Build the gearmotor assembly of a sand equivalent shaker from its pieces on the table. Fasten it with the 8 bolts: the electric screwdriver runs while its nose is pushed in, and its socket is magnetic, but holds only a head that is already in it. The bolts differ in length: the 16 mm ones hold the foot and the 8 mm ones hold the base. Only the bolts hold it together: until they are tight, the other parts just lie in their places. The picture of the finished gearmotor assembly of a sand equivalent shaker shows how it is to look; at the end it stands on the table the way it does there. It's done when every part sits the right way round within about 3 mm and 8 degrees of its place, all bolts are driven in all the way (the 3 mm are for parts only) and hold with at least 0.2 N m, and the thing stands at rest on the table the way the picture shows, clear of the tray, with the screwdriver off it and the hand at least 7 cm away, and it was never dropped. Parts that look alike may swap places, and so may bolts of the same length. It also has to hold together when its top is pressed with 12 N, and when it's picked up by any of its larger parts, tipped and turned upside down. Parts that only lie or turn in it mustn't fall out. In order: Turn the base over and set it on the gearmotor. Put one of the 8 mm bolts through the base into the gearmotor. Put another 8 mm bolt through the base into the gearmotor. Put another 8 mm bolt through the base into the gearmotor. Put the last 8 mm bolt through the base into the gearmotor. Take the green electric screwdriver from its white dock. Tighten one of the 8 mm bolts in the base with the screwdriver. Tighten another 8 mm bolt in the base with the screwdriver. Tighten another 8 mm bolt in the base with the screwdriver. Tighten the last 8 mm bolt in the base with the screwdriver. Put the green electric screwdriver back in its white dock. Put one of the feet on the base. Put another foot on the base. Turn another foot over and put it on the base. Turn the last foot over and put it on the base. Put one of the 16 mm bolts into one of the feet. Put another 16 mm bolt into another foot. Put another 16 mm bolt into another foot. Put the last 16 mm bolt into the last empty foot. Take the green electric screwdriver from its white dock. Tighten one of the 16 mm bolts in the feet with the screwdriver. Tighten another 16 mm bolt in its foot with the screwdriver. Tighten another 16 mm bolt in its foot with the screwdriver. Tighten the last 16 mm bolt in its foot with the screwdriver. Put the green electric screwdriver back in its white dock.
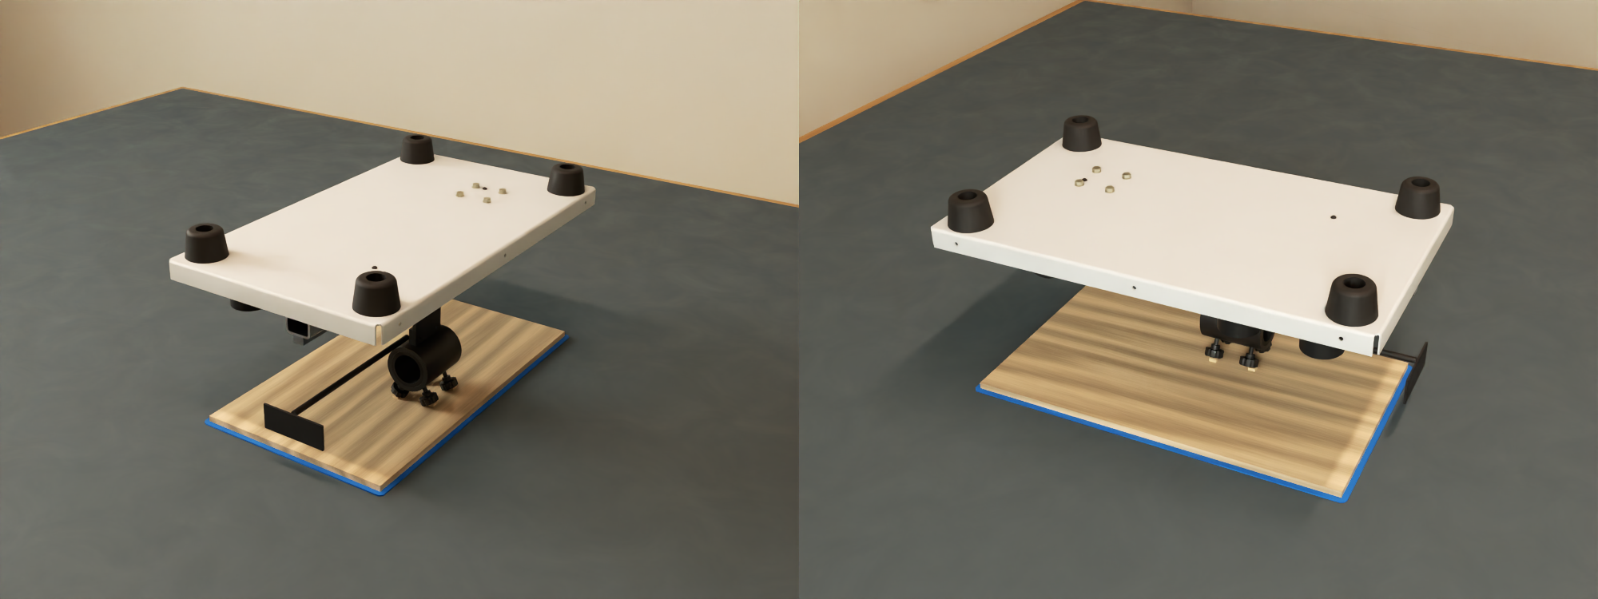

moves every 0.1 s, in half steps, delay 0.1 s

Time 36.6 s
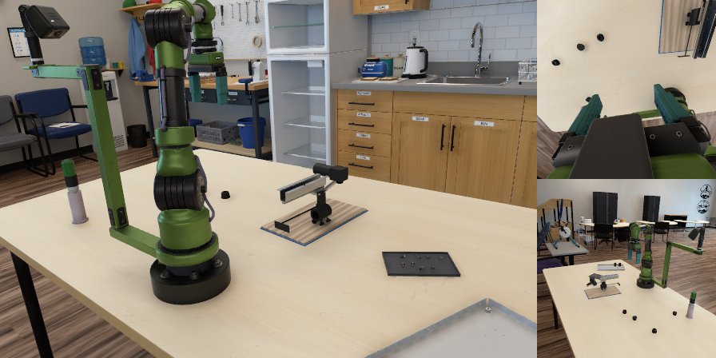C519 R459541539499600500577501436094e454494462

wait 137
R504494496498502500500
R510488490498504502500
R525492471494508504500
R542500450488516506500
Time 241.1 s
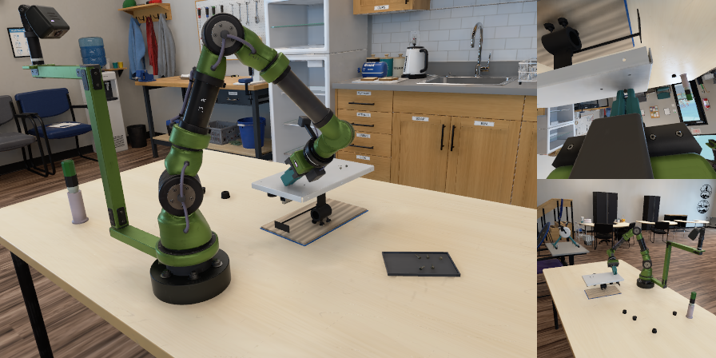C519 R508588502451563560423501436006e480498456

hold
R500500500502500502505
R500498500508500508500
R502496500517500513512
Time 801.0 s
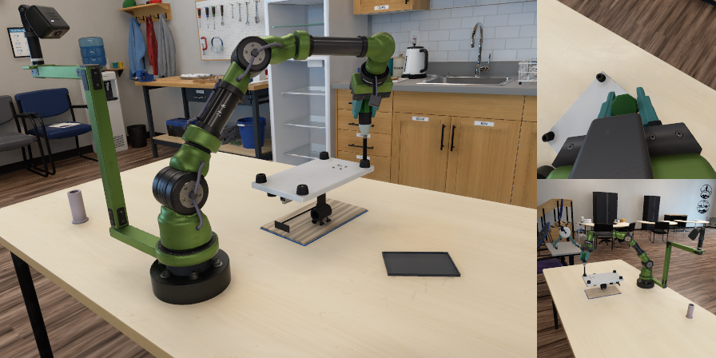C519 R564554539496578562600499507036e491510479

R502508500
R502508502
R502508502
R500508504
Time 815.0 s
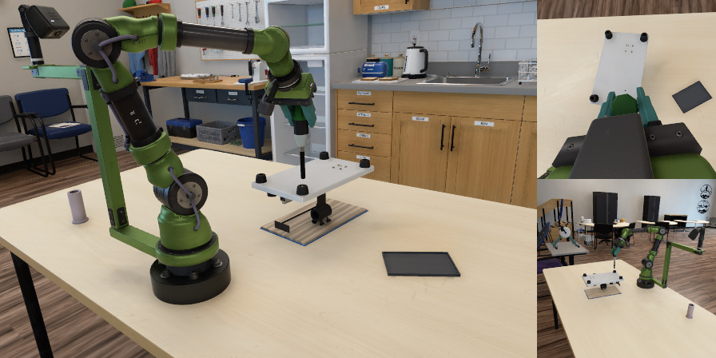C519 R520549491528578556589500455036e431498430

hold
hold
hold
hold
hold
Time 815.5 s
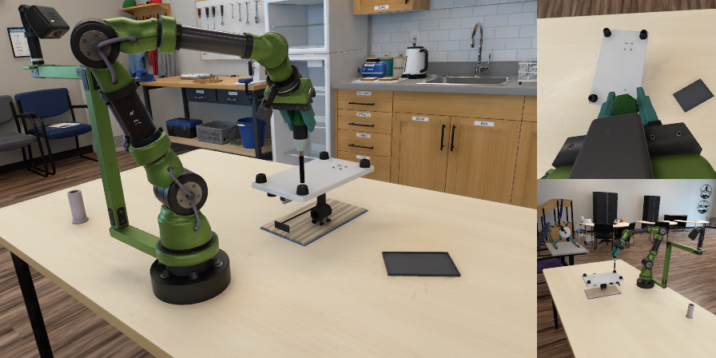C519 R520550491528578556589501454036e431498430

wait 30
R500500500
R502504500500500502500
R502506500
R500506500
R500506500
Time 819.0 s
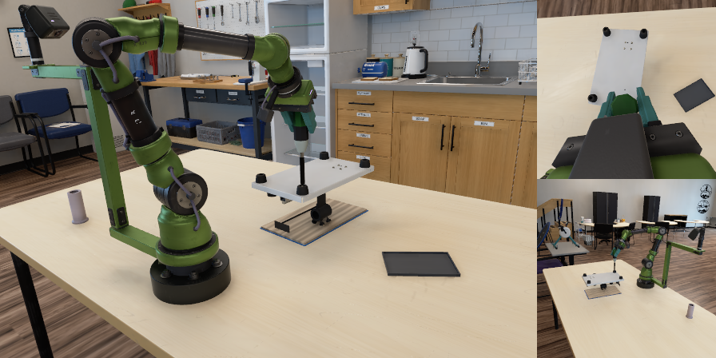C519 R520552491527578556589501454036e432498431

R500504500
hold
R500500500
R498500500500496500500
R498502500500492500500
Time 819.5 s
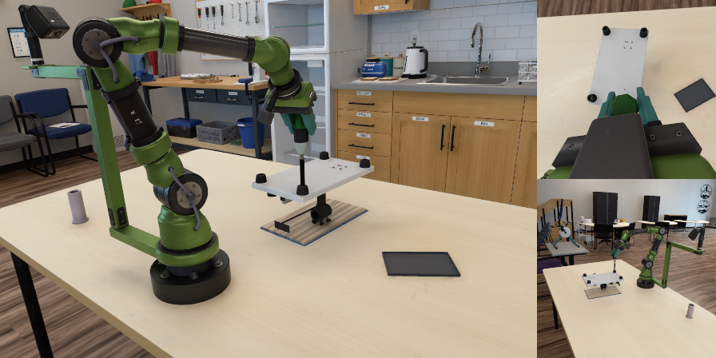C519 R520552491527578556589501455036e432498431

R498502502500484500500
R496502502500478500500
R496502502500472500500
R494502502500468502500
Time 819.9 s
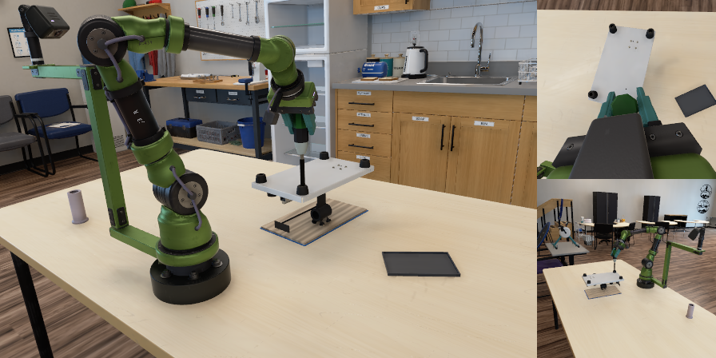C519 R519552492520578559594501467036e436497430

R494502502500466502500
R494502500500464500500
R494502500500464500500
R494502500498464500500
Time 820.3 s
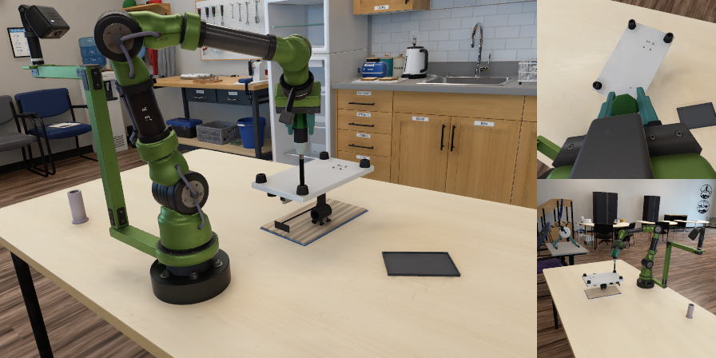C519 R518552492503578562600502493036e444495432

R494502500498464500500
R496502500500464500500
R496500500500464500500
R494500498500464500500
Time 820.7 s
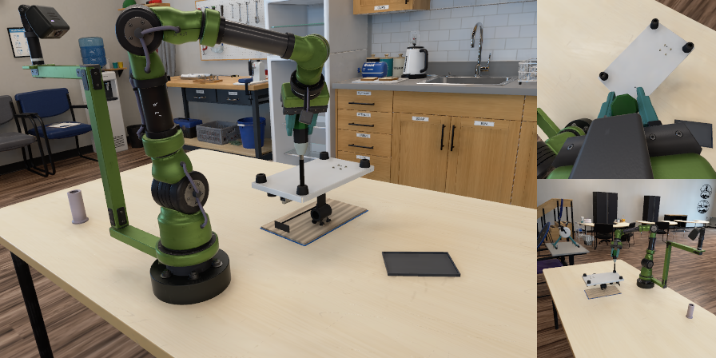C519 R517553492486578560598501521036e451493438

R494500498500464500500
R494500498500464500500
R494500498500464500500
R496500496500464500500
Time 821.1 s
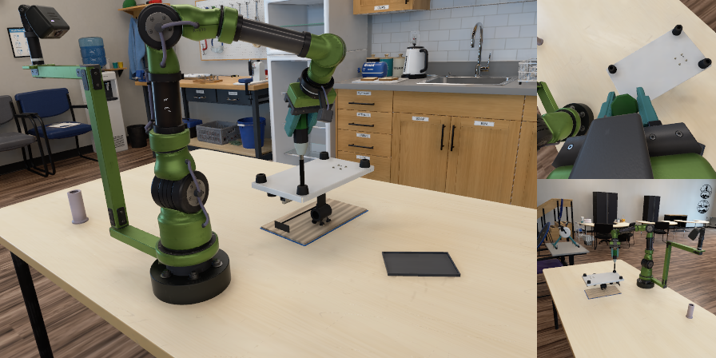C519 R515553492470578554588501547036e458493447

R498498498500474500500
R498500500500488500500
R500502498
hold
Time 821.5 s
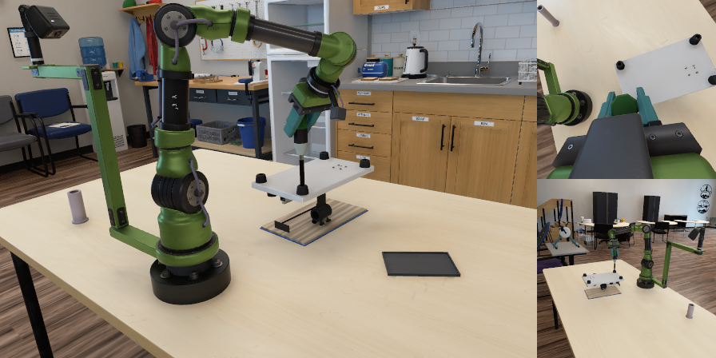C519 R514553492462579549580501560036e461493451

hold
hold
hold
hold
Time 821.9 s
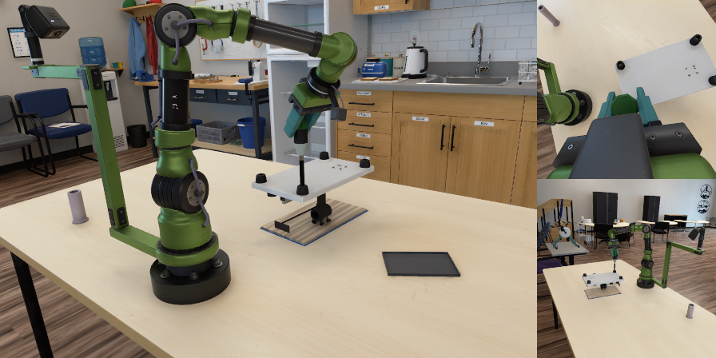C519 R515553492462578549580501560036e461493451

hold
hold
R500500500
R500498500
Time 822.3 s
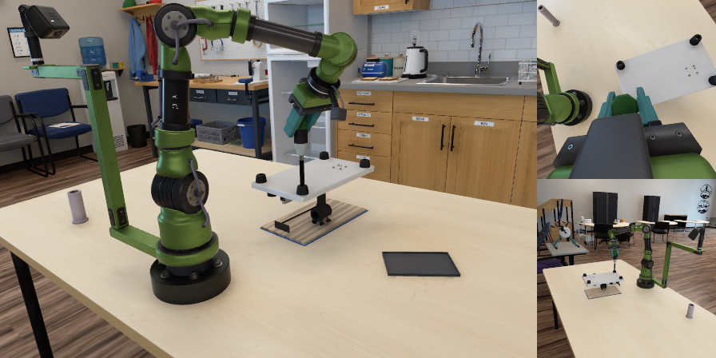C519 R515553492462578549580501560036e461493451

hold
R500502500
R500506500
R500510500
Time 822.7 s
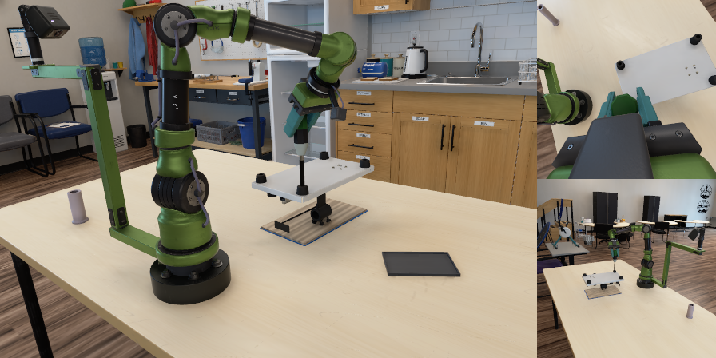C519 R515553492462579549580501560036e461493451

R500510500
hold
R500508500
hold
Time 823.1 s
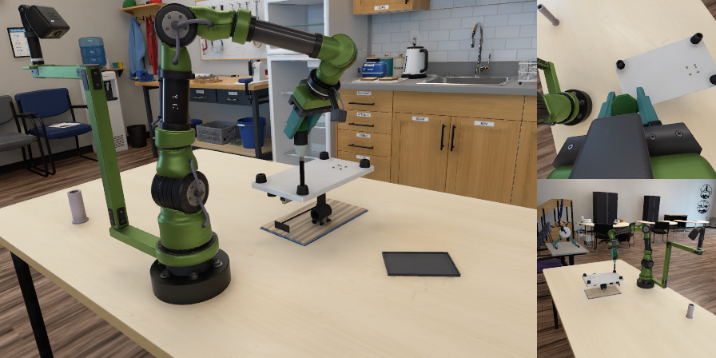C519 R515554491462579549580502560036e461493451

hold
hold
R498506500
hold
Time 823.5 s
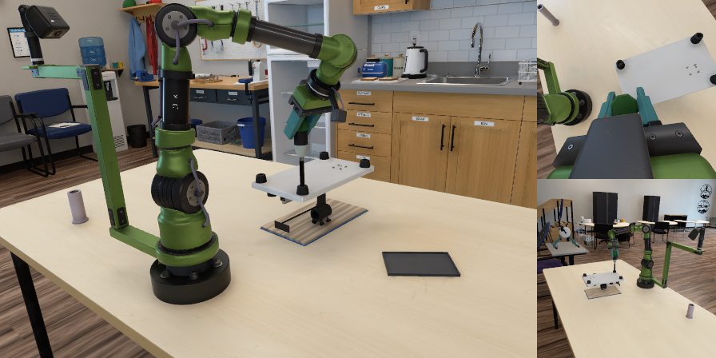C519 R515554491462579549580502560036e461493451

R498506498
R500506498
R502506498
R502506500
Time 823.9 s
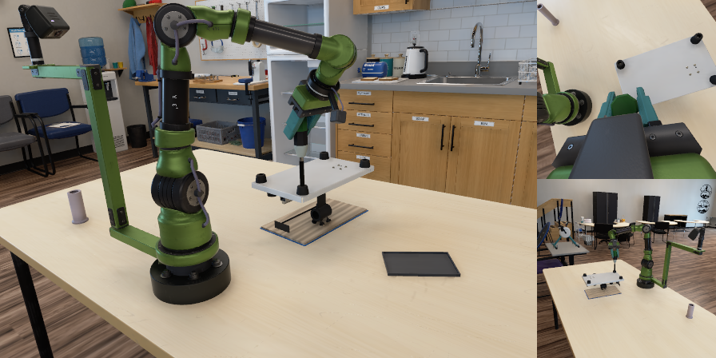C519 R515554491462578549580501560036e461493451

R502508502500500500500
R502506504
R500506504
R496506502
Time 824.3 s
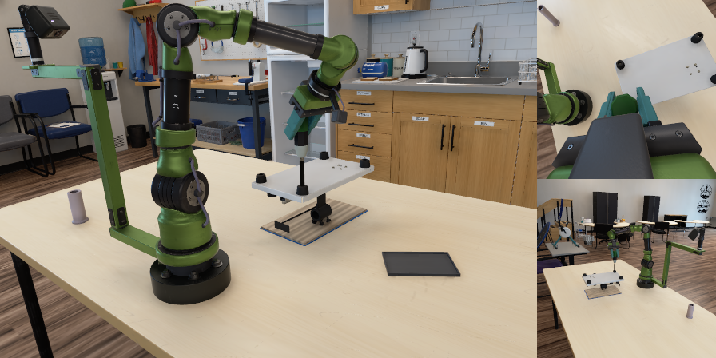C519 R515554492461578548580503560036e461493452

hold
R498506498
hold
hold
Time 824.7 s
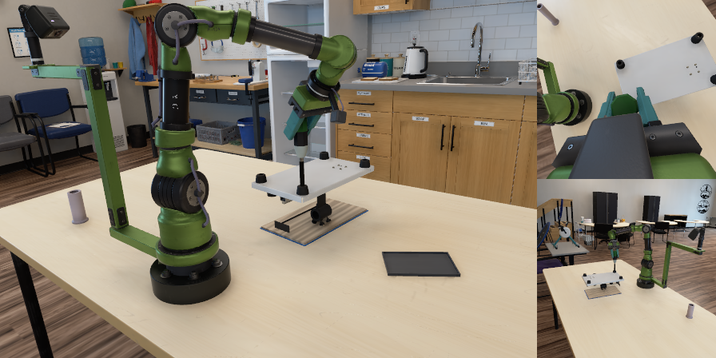C519 R514554491462578549580501560036e461493451

hold
R500506502
hold
hold
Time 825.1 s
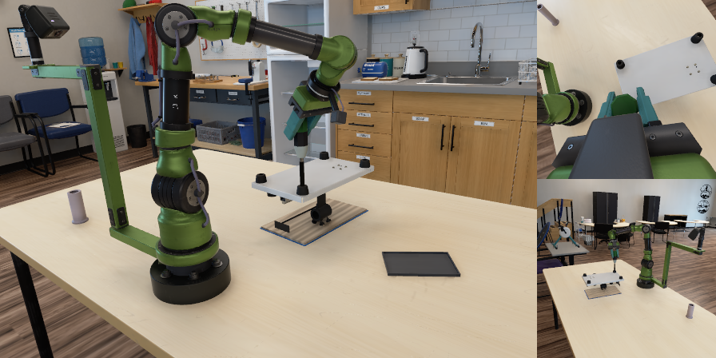C519 R515555491462578549580502560036e461493452

R500504500
hold
hold
hold
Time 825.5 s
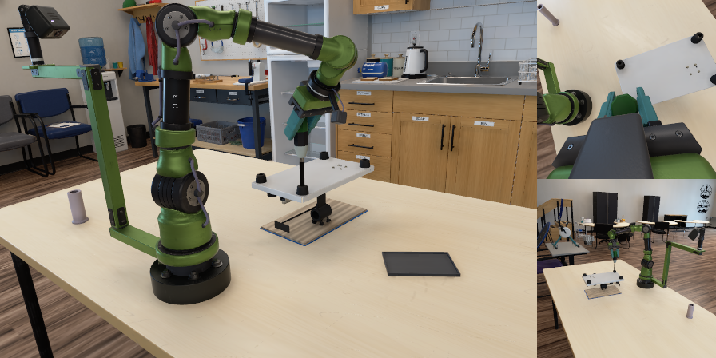C519 R515554491462578549580502560036e461493452

hold
hold
hold
hold
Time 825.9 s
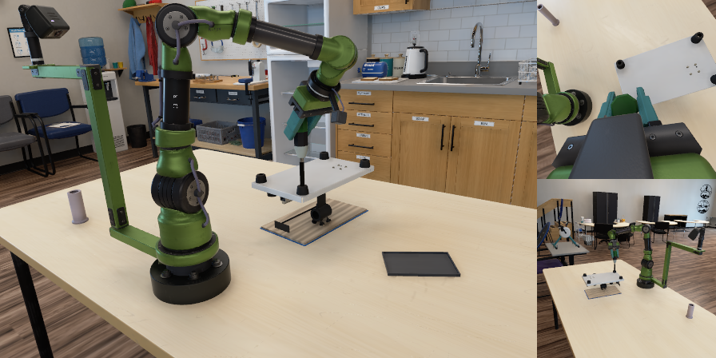C519 R515554491462578549580502560036e461493452

hold
hold
hold
hold
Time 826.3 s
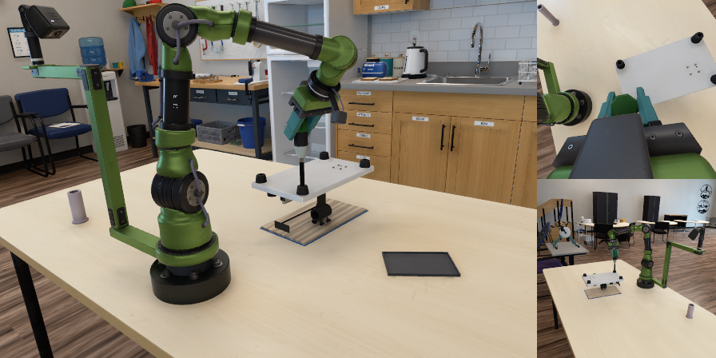C519 R515555491462578549580502560036e461493452

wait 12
R500508500
R500510500
hold
hold
hold
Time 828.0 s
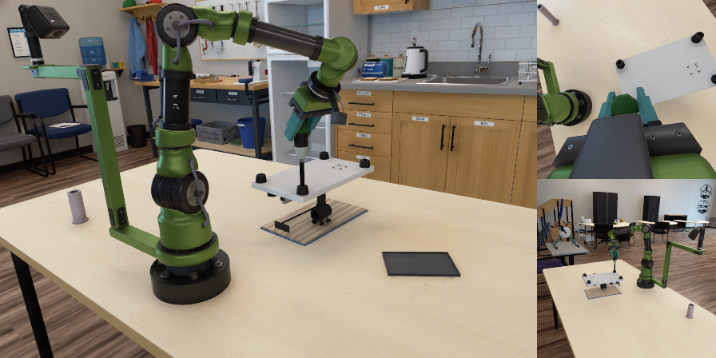C519 R515555491462578549580502560036e461493452

R500508502
hold
hold
R498506500
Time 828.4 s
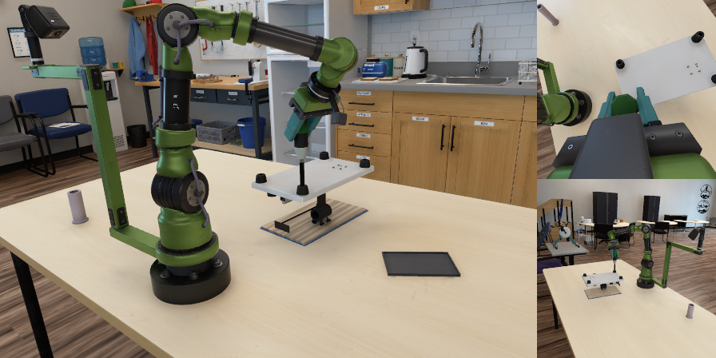C519 R515555492462578549580502560036e461493452

hold
hold
hold
hold
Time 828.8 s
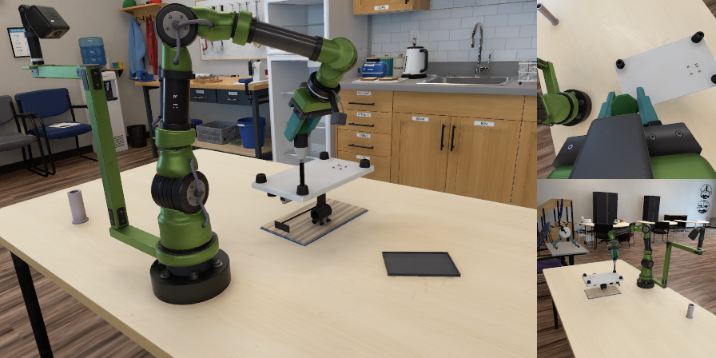C519 R515555491462578549580502560036e461493452

hold
hold
R500508500
hold
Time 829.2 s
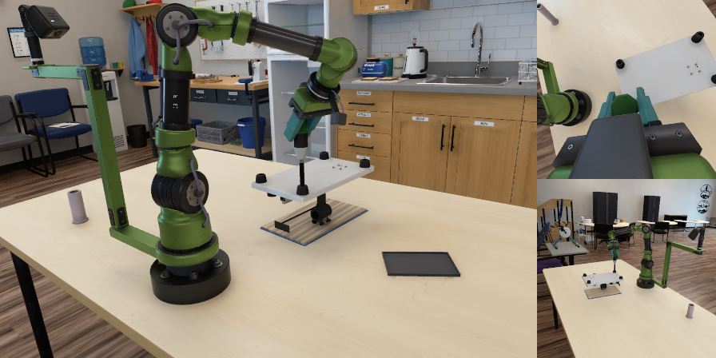C519 R515555491462578549580502560036e461493452

hold
hold
hold
hold
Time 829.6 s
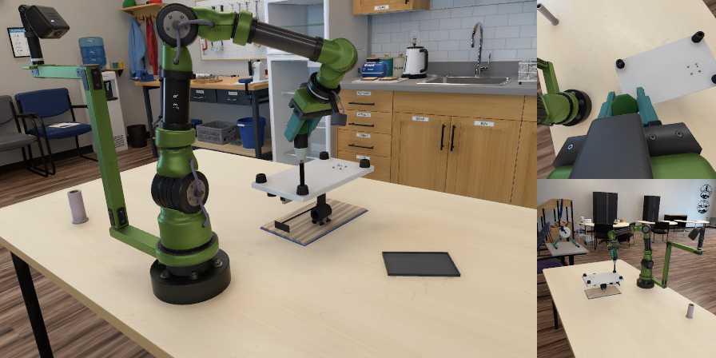C519 R515556491462578549580502560036e461493452

hold
hold
hold
R500508500
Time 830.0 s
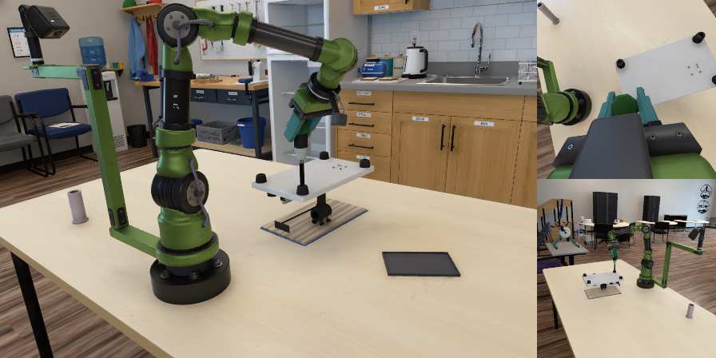C519 R515556491462578549580502560036e461493452

hold
hold
hold
hold
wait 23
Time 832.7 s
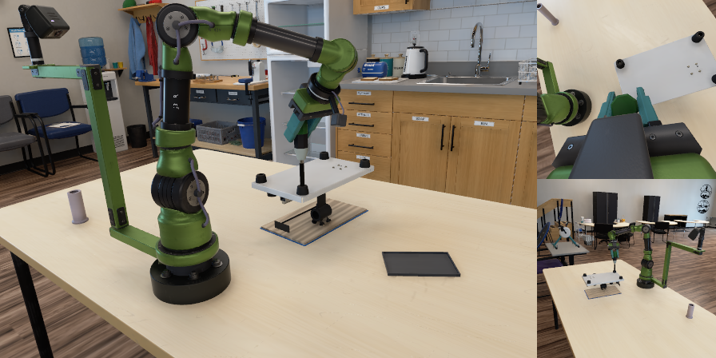C519 R515556491462578549580502560036e461493452

hold
hold
hold
hold
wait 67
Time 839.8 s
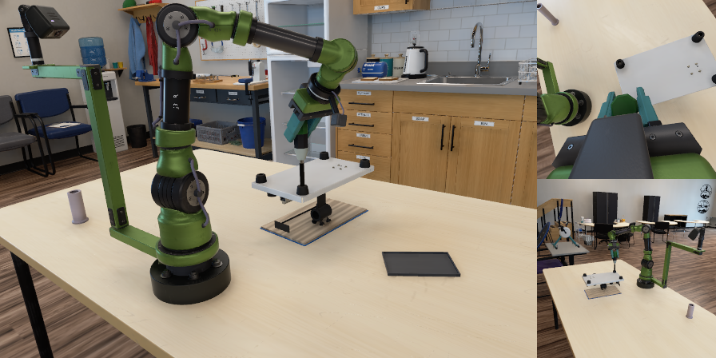C519 R515556491462578549580502560036e461493452

hold
hold
R500502502
R500496502
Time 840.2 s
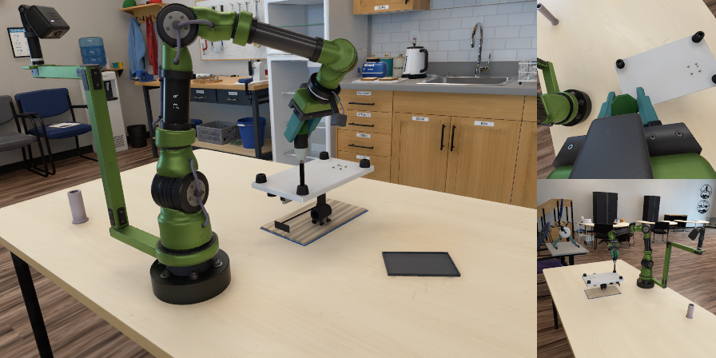C519 R515556491462578549580502560036e461493452

R498486502
R496474502
R488460506500498500500
R472456513498496502500
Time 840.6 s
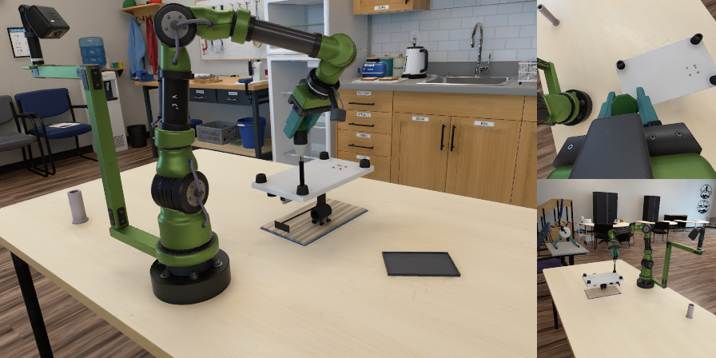C519 R514551492462579549580501560036e459493450

R447464526494494504500
R423476539490490506500
R412486545490488506500
R410492545490490506500
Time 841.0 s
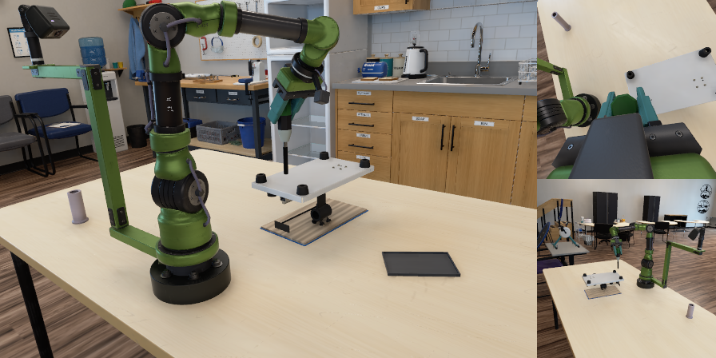C519 R500545498457580542576508565036e454493441

R410496545490490504500
R408498543490488504500
R408500543490488504500
R409502541492488504500
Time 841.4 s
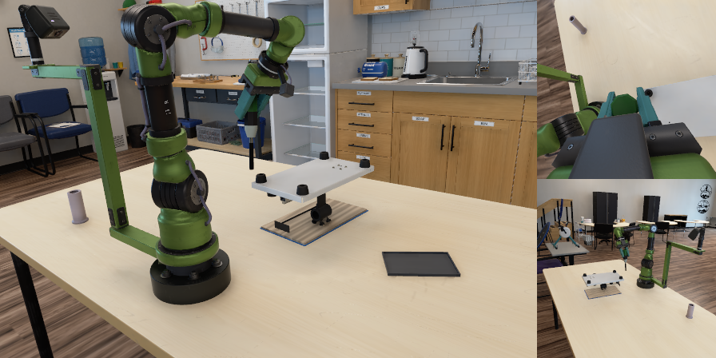C519 R480545508451581532570515570036e451494436

R409504541492488502500
R407506541492490502500
R407508539492490500500
R407508537494488500500
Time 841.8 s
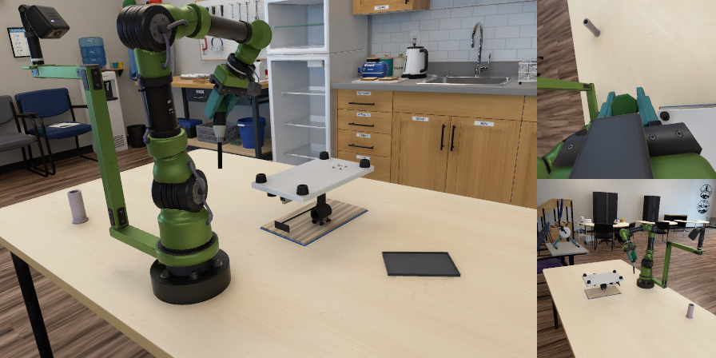C519 R459546517447582522563522574036e451494437

R407510535494488498500
R409514533494488496500
R409514533496488496500
R407514533496488496500
